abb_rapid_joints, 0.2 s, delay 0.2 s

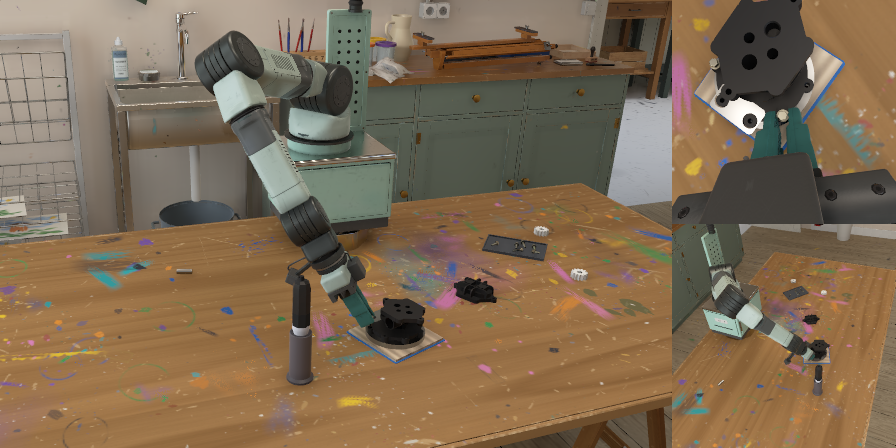R joints 53 69 40 105 -17 18 -83, 474 -98 48, 23 48 -85, 90 -43 0, 11. Camera 1626 -619 775, -86 34 -39, 35 94 4
MoveAbsJ [52.9,68.7,39.9,105.4,-16.6,17.7,-82.6], vmax, fine, tool0;
g_MoveTo 10.7;

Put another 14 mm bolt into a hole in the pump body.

MoveAbsJ [52.6,69.5,39.6,104.9,-16.8,17.5,-82.7], vmax, fine, tool0;
g_MoveTo 0.0;
